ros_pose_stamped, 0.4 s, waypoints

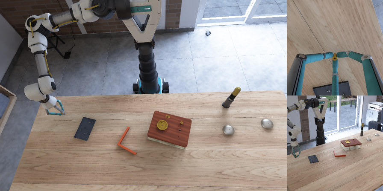R 429 -581 809, 0 0 -100, -53 85 0, 8, tips 0 -12 198, 9 5 198, -8 5 198. Base. Camera 880 70 1808, -49 -8 -86, -2 100 -9
pose: {position: {x: 0.4292, y: -0.5809, z: 0.8089}, orientation: {x: 0.275, y: -0.961, z: 0.002, w: 0.001}}
gripper: {position: 0.0085}
thumb: {thumb_x: 0.0000, thumb_y: -0.0117, thumb_z: 0.1985}
index: {index_x: 0.0093, index_y: 0.0054, index_z: 0.1983}
middle: {middle_x: -0.0081, middle_y: 0.0048, middle_z: 0.1982}
base: {forward: 0.0000, left: 0.0000, turn_left: 0.000}

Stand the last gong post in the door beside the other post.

pose: {position: {x: 0.4522, y: -0.4875, z: 0.8306}, orientation: {x: 0.274, y: -0.962, z: 0.000, w: -0.001}}
gripper: {position: 0.0000}
thumb: {thumb_x: 0.0000, thumb_y: -0.0072, thumb_z: 0.1974}
index: {index_x: 0.0033, index_y: 0.0004, index_z: 0.1953}
middle: {middle_x: -0.0015, middle_y: 0.0011, middle_z: 0.1955}
base: {forward: 0.0000, left: -0.0001, turn_left: 0.000}
